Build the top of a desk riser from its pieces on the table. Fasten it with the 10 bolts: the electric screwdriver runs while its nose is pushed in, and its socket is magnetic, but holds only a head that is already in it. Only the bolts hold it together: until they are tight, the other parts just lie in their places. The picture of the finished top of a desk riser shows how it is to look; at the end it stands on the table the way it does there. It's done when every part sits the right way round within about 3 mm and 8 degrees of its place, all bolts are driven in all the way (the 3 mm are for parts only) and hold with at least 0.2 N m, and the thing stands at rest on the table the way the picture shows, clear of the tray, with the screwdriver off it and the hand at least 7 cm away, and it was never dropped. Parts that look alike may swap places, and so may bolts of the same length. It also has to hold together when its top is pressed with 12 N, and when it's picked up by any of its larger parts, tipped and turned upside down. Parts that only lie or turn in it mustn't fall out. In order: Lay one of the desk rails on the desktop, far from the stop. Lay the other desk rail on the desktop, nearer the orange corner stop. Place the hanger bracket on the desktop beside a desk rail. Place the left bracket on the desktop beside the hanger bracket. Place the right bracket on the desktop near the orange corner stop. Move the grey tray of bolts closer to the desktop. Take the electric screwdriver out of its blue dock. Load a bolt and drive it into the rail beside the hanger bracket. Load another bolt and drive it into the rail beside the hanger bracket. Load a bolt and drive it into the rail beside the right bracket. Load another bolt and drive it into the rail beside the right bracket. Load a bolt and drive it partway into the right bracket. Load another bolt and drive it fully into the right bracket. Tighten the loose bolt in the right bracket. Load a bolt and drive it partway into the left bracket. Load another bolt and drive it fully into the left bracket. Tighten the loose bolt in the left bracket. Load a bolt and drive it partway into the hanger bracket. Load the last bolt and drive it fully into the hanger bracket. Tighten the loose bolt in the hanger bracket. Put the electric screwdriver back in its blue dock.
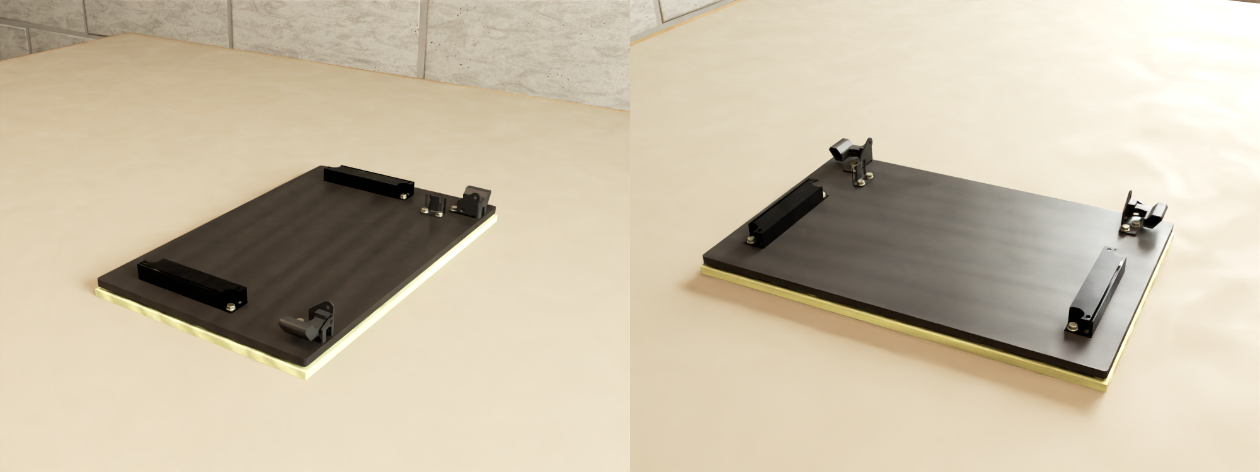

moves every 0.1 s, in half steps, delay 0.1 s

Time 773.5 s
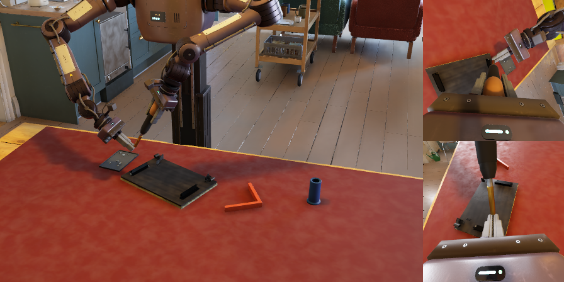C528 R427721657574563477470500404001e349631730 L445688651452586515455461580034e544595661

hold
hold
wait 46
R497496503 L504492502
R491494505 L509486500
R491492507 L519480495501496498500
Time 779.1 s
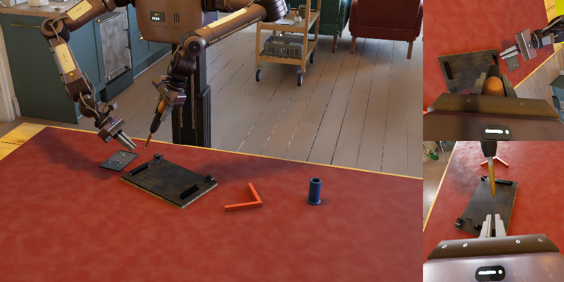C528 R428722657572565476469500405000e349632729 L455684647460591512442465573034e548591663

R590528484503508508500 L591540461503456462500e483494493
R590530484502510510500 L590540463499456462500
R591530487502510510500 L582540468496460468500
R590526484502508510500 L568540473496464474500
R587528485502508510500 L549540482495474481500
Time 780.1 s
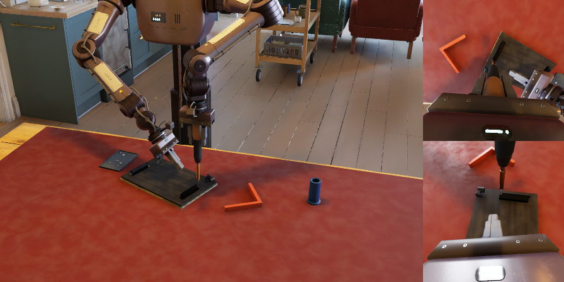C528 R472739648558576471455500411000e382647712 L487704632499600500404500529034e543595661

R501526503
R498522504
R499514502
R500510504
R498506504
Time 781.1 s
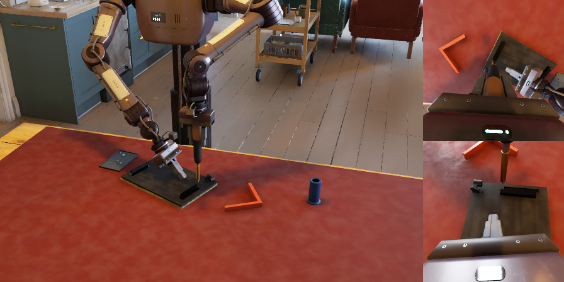C528 R473748648557576471454500411000e389651712 L486705633499600500405500530034e543595661

R498504504
R498506504
hold
hold
R498508504
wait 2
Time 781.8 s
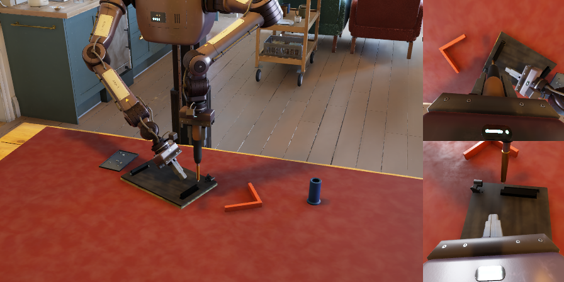C528 R473748648558576471454500411000e389651712 L486705633499600500405500530034e543595661

hold
hold
hold
hold
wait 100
L499502502
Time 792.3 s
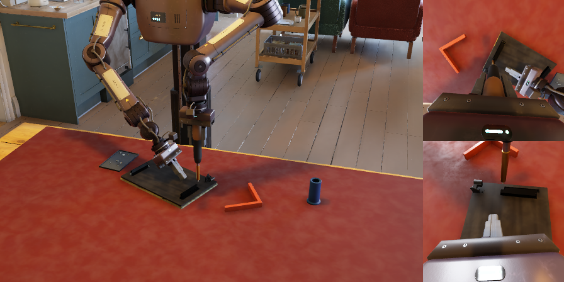C528 R473748648558576471454500411000e389651712 L486704633499600500405500530034e543595661

L502508501
L504514502
L501518503
L501520503
L501518503
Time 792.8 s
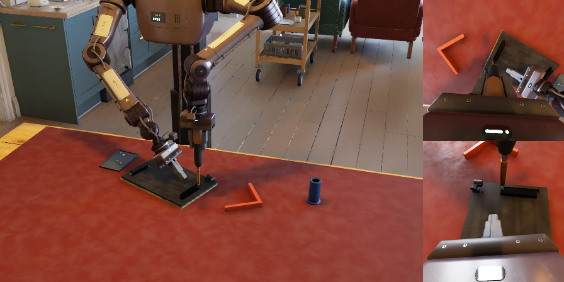C528 R473748648558576471454500411000e389651712 L487709633499600500405500530034e543597660

L499510502
L497504501
hold
L499500502
hold
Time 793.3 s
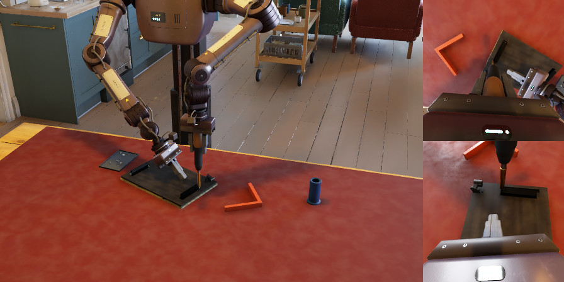C528 R473748648558576471454500411000e389651712 L487712633499600499405500530034e542599660

L497498503
hold
L497498501
L497498501
hold
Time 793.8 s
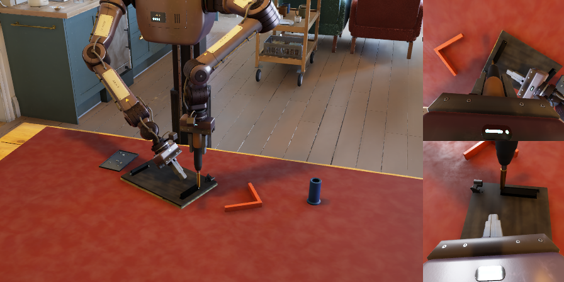C528 R473748648558576471454500411000e389651712 L487712633500600500405500530034e541599660

L497500503
hold
L499502502
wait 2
L502502501
Le494498498
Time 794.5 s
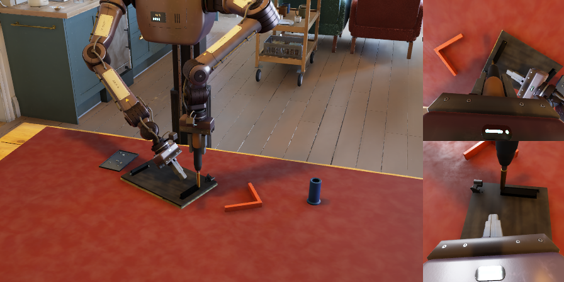C528 R473748648558576470454500411000e389651712 L486712633500600499405500530034e541599660

Re511500500
hold
hold
hold
hold
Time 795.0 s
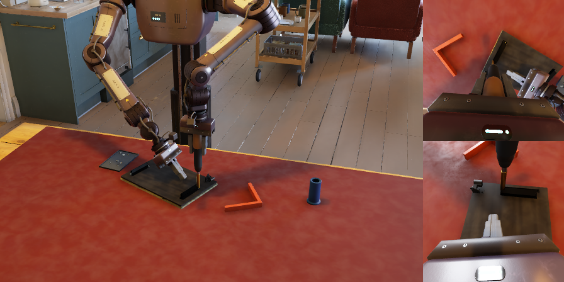C528 R473748647558576471455500411000e389651712 L487713632499600500405499530034e541600660

hold
hold
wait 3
L499496502499500497500
hold
hold
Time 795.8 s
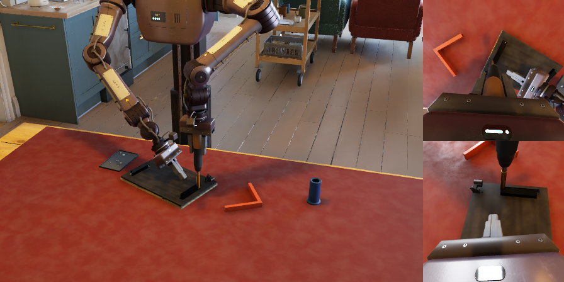C528 R473748647558576471455500411000e389651712 L486713633500600499405500530034e541599660

L501498503
hold
hold
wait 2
L501498503
L501500503e500512500
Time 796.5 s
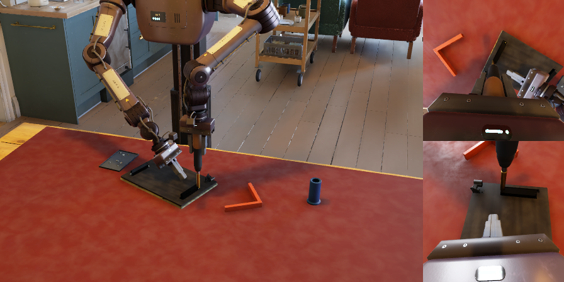C528 R473748647558576471455500411000e389651712 L486713633499600499405500530034e541600660

Re509502500 L501502503
L501502503e496510498
Re515496500 L501504503
L501504503
hold
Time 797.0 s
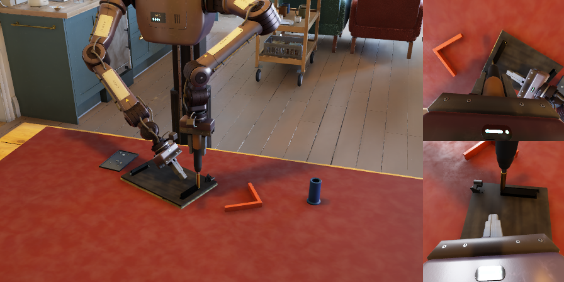C528 R473748647558576471455500411000e389651712 L486713633499600499405500530034e542601660

L501506503
hold
L502504501
hold
hold
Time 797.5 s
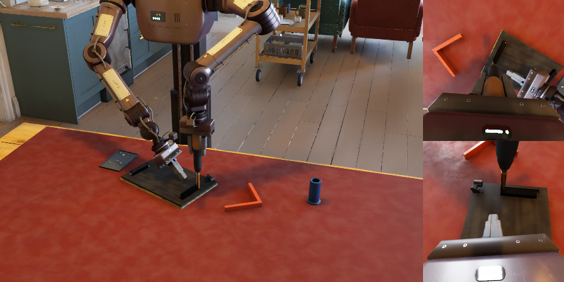C528 R473748647558576470454500411000e390651712 L486714633499600499405500530034e541601660

L501504503
L501506503
hold
hold
hold
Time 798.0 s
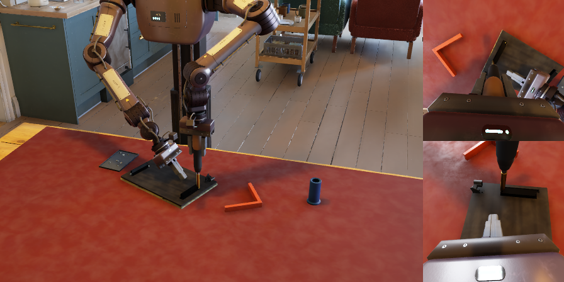C528 R473748647558576470454500411000e390651712 L486714633500600499404500530034e541601660

L503506503
hold
L502506501
L502506501
L501506503
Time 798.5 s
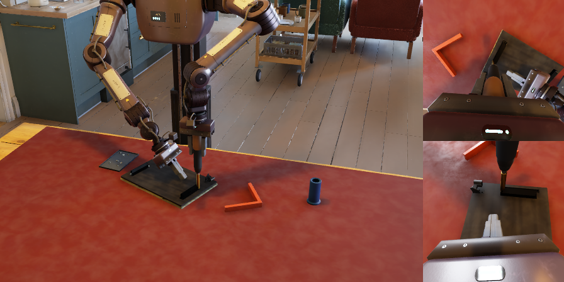C528 R473748647558576470454500411000e390651712 L486714633499600500404500530034e541601660

hold
L501506503
hold
L501508503
hold
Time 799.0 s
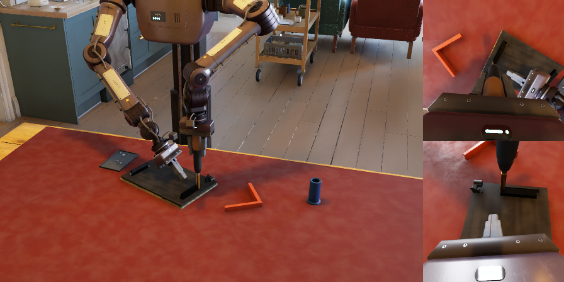C528 R473748647558576470454500411000e390651712 L486715633500600499404500530034e540601660

hold
hold
L503508503
hold
hold
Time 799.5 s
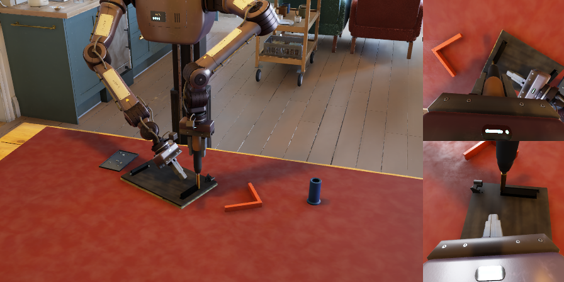C528 R473748647558576470454500411000e390651712 L486715633500600499404500530034e540602660

hold
hold
L501508503
hold
hold
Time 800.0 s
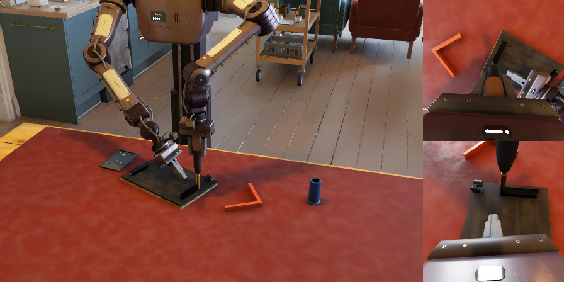C528 R473748647558576470454500411000e390651712 L486715633500600499404500530034e540602660

hold
hold
hold
hold
hold
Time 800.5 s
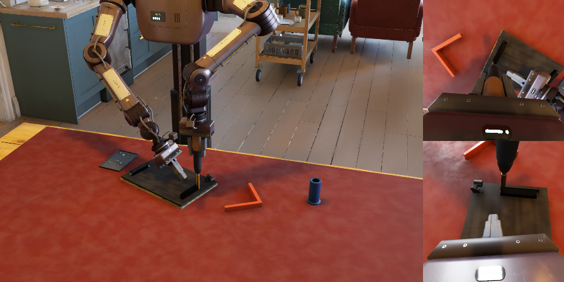C528 R473748647558576470454500411000e390651712 L486715633500600499404500530034e540602660

hold
hold
hold
hold
hold
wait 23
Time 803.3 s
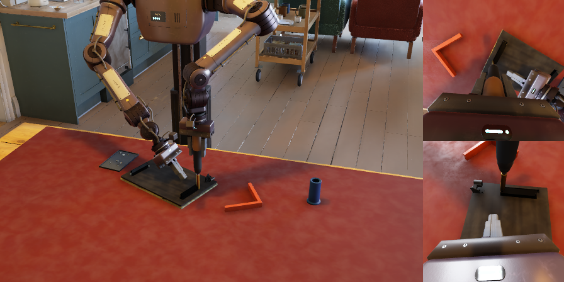C528 R473748647558576470454500411000e390651712 L486715633500600499404500530034e540602660

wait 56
L503506503
L504504502
L504500502
L501494503
L501488503
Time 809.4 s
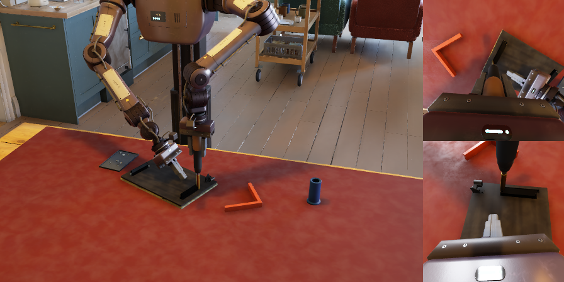C528 R473748647558576470454500411000e390651712 L486714633499600499405500530034e541601660

L501480503
L502472501
L499468502
R498506506 L498476504
R498504506 L499484502
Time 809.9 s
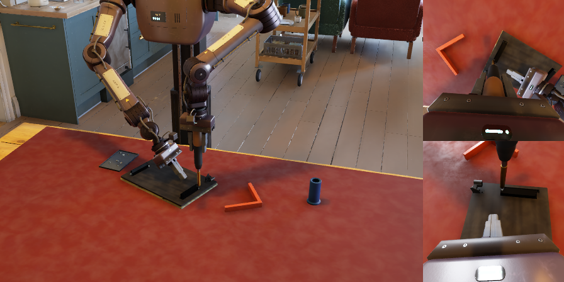C528 R473748647558576470454500411000e390651712 L487709633500600499405500530034e543599660

R498492506 L499488502
R498476506500500500514 L498490504
R494462504504506500510 L498490504
R486456507512516498500 L498490504
R475464513522528494500 L497490503
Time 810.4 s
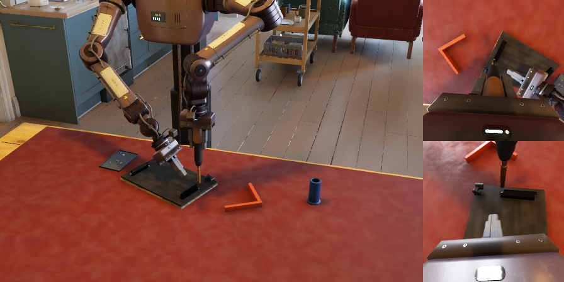C528 R473744648557577471453502412000e386649712 L487707632500600499404500530034e543598661

R464478517534542493500 L497490503
R456490522543556492500 L498490504
R448498523547564492500 L499490502
R446502525548568490500 L499490502499500502500
R445502526545572491500 L499492502
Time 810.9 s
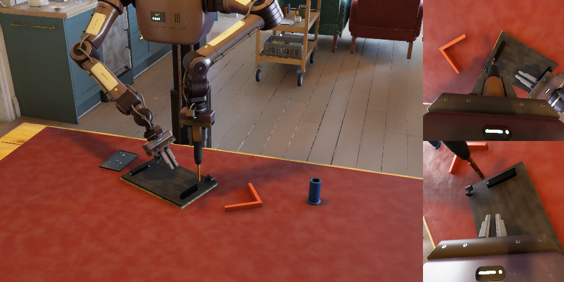C528 R462739652550582474422530446010e377650718 L487705633500600499405500530034e544597661

R445502526544572493500 L498492504
R445502526544572493500 L498490504
R445504526542574494500 L499490502
R447502527539576495500 L499490502
R448502525538578497500 L493488506501504503500
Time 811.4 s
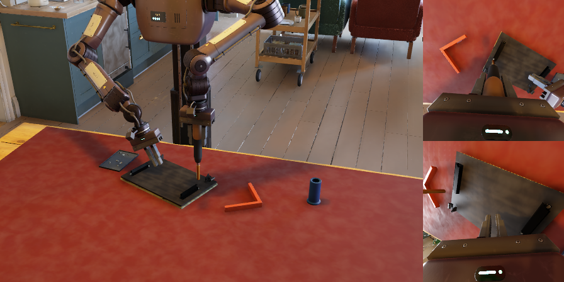C528 R447739659540589479413544523010e371655728 L487704632499600499405500530034e545596661

R446502525536578498500 L482484512502508505500
R446502525534578497500 L466476518502518512500
R445502526533578499500 L448468525503528519500
R445502526530580500500 L431460533502536525500
R445502526528580501500 L419454537502544531500
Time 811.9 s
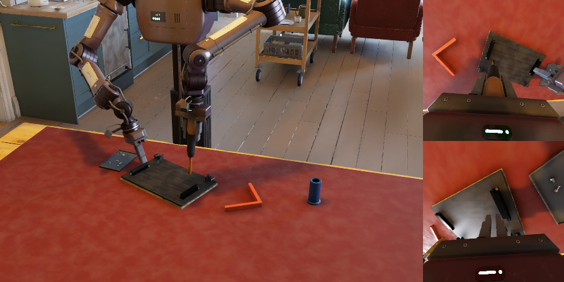C528 R431740666527595485466524591010e370660739 L477698637488599502412488545034e547595662

R445502526527582503500 L413452541500546535500
R446502525524582504500 L411452540497546538500
R448502525522582505500 L419454537496542535500
R448502525521582507500e516516524 L429458533495536531500e494498498
R446502525519584506500 L445468526494526524500
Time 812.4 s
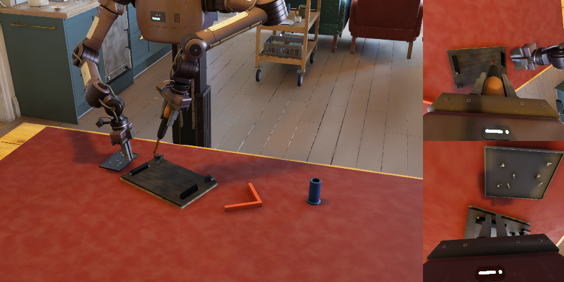C528 R417741672517598490534504594010e370662746 L456687646462592511442467575034e548595663

R445502526517584507500 L466478518495516515500
R446500525514584508500 L482486512498508510500
R448500523511582509500 L495494507500504504500
R456506522509572510500
R463516519508558508500
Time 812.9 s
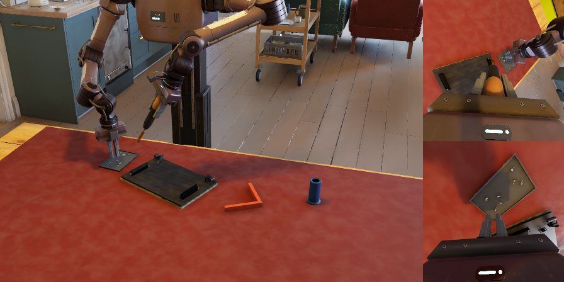C528 R402741679505600497591497541010e374666753 L448682650452586515459463583034e548595663

R474526515506540507500
R485534509503524503500 L499496502
R496530505499510502500
R498520504
R499510502500500500500
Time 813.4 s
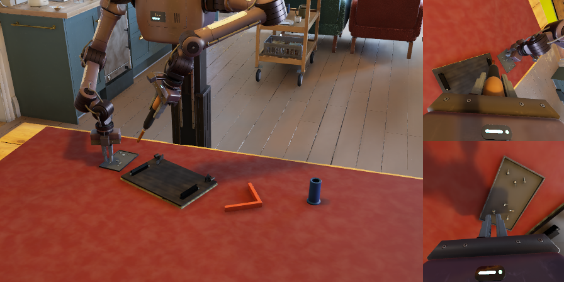C528 R396749682500600500600500508010e375667756 L448682650452586515458463583034e548595663

hold
hold
hold
hold
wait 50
R502502501
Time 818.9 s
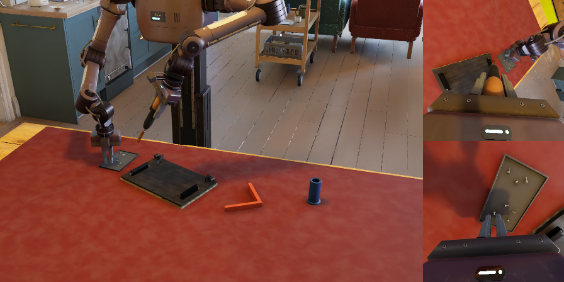C528 R396750682500600500600500508010e375667756 L448682650452586515458463583034e548595663

R502506501
R502508501
R502510501
R502508501
R502504501
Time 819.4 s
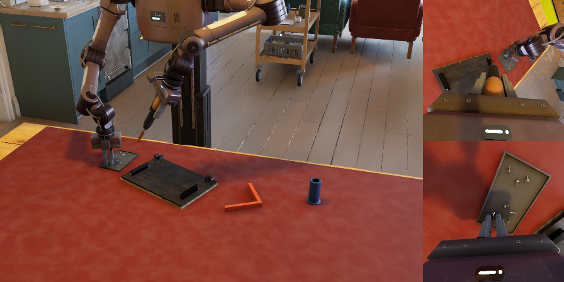C528 R397752681500600501600500508010e375667755 L448682650452586515458463583034e548595663

R501502503
R501500503500500500490
hold
hold
hold
hold
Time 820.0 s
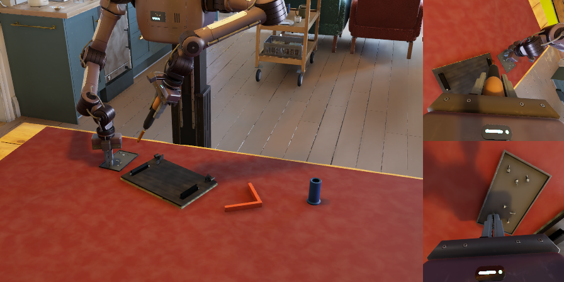C528 R397753681500600501600500508002e376667755 L448682650452586515458463583034e548595663

hold
hold
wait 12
R499494502
R497486503
R499472502498496499500
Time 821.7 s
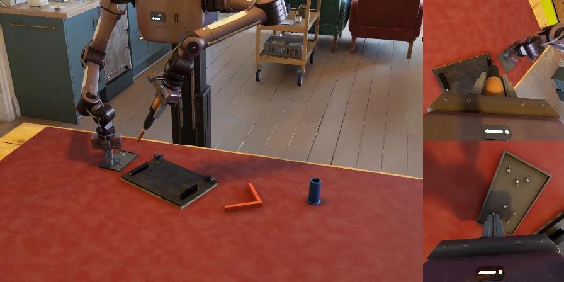C528 R397752681500600501600500508002e375667755 L448682650452586515458463583034e548595663

R502462501498490499500
R506458496499476497500
R509460493497460492500
R511468490496444489500
R512478488491430490500
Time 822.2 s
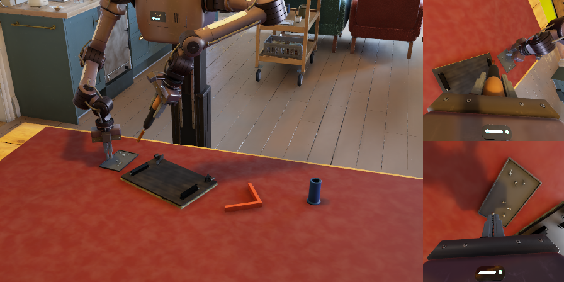C528 R398743680503600499596498526002e374666754 L448682650452586515458463583034e548595663

R514482487490422489500
R516482487488418488500
R516482487483418488500
R516484487481418489500
R516484487480418491500
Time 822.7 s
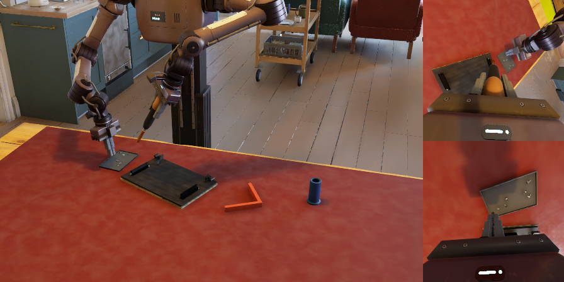C528 R402738676515599494553497585002e367661751 L448682650452586515458463583034e548595663

R516484487478420490500
R516482487475420492500
R516482487473420493500
R516482487472422494500
R514482487470422494500
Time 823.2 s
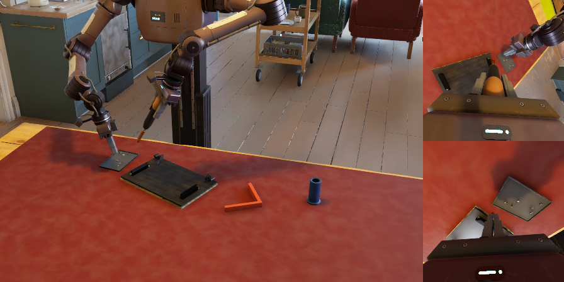C528 R406734672529595490479516596002e361657748 L448682650452586515458463583034e548595663

R516482487466422494500
R516482489463424495500
R516482487463426495500e492490492
R514482487460426496500
R516482487458426497500
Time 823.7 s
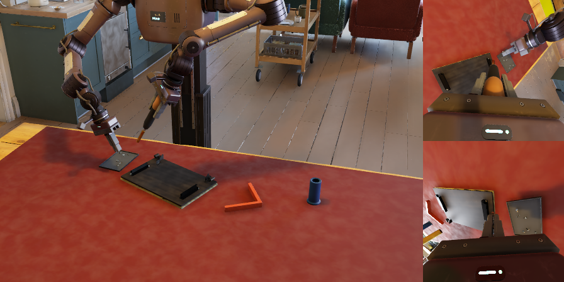C528 R410729668542590486424543549002e357653746 L448682650452587515458463583034e548595663

R516480487455428498500
R516482487455430498500
R514482488452430499500
R516482489450432500500
R516480487448434499500
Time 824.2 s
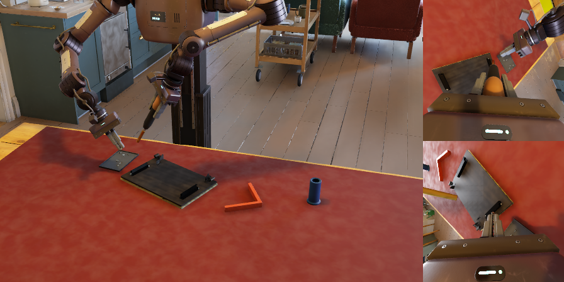C528 R415724664554582483417548470002e354649744 L448682650452586515458463583034e548595663

R516480487447434501500
R514482487445436502500
R518486488449444502500
R524492489458454501500
R528498490470466500500
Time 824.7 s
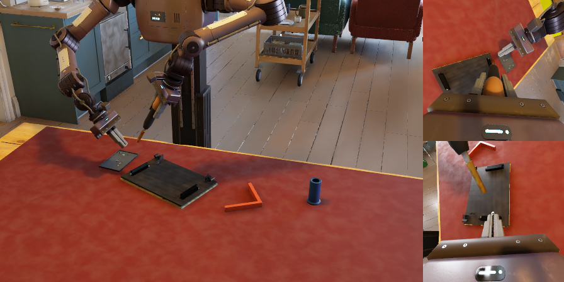C528 R419720660564574479454515413002e352645742 L448682650452587515458463583034e548595663

R531504489480480500500
R527508494489490500500
R519504497496498500500
R509502500
hold
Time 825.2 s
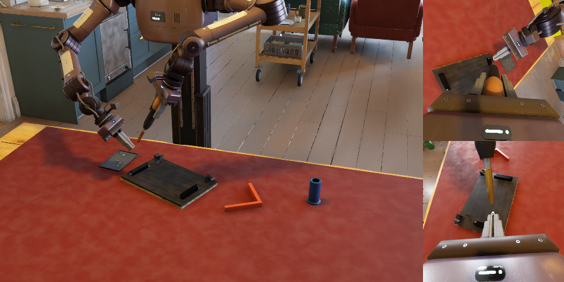C528 R426721657568571479470500404002e355646738 L448682650452586515458463583034e548595663

hold
hold
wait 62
L499500502
L497504503
L494508504
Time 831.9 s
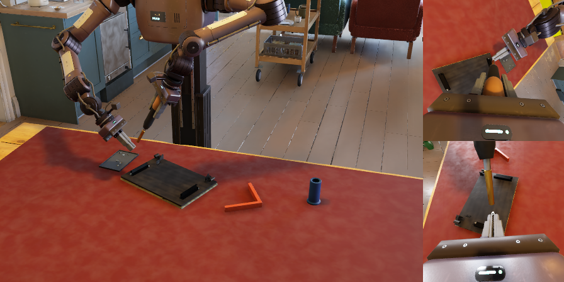C528 R426721657567571479470500405002e355647738 L447682650452586515458463583034e548595663

L491512505
L493514506
L496510505
L497502503
hold
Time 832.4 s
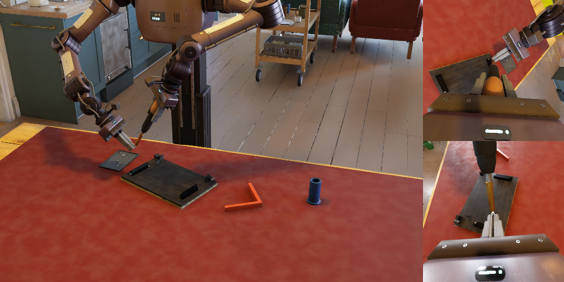C528 R426721656567571479470500405002e355647738 L445686650452586515458463583034e545597662

hold
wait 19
L501498503
L501500503
L498500504
L498500504
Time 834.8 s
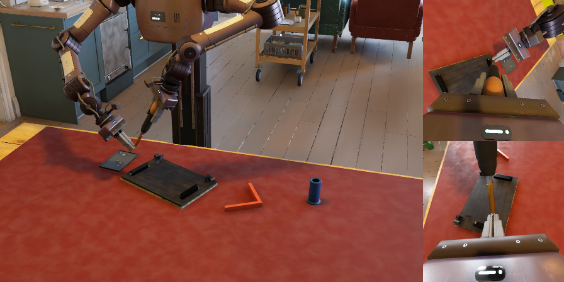C528 R426721657567571479470500405002e355647738 L445687650452587515458463583034e545597662

L498500504
L501500503500498500500
L501500503505488498500
L501500503511478496500
R501496503 L501498503515472496500
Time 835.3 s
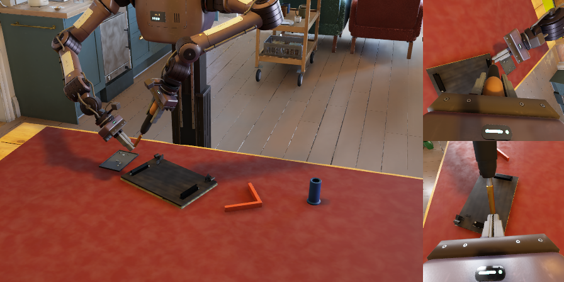C528 R426722657567571479470500405002e355647738 L445687651452586515453461579034e545598661

L501498503518466495500
L501498503518464493500
L501500503518464493500
L501500503518464493500e494504498
Re506506496 L501498503518464493500
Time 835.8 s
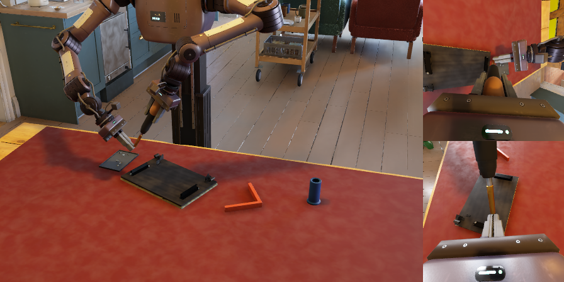C528 R426722657567571479470500405002e355647738 L445687651452587515429452552034e546600662

L501500503518464493500
L501500503520464494500e494506498
Re503498493 L499496502518464495500
L500500504518466493500
L501500503520466494500
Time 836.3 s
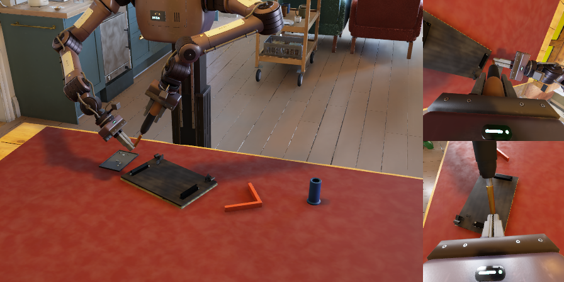C528 R426722657567571479470500405002e355647738 L445688651453587514414451511034e546603662

L500496500519464495500e494502498
Re503500493 L501498503518464493500
L501498503518464493500
L501498503518466493500
L499496502518468495500e494500498
